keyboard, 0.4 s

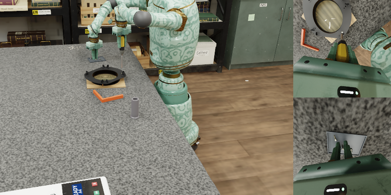R -332 958 2366, 1 100 0, 73 0 68, 12. L -123 748 2061, 1 100 -1, 72 0 69, 29. Base. Camera 975, 2 47 88, 100 -4 0

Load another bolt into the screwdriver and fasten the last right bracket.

R> f3 L> x10
